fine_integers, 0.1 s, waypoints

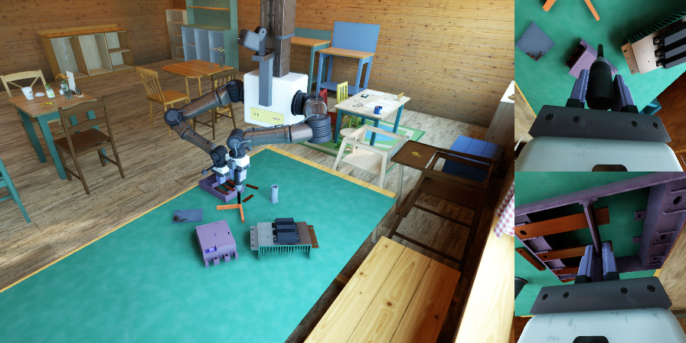R 309 -165 63, -1 0 -100, -18 -98 0, 11. L 529 109 305, 0 0 -100, 12 99 0, 37. Base. Camera 1455 759 1024, -73 -44 -53, -52 86 0
30887,-16501,6267,31282,-2820,-166,1145,52938,10878,30459,-1948,-31331,-5,3669,0,0,0

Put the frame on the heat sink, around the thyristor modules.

30920,-16406,7067,31292,-2667,-112,0,52945,10968,30563,-1948,-31333,-12,49,-2,-27,2
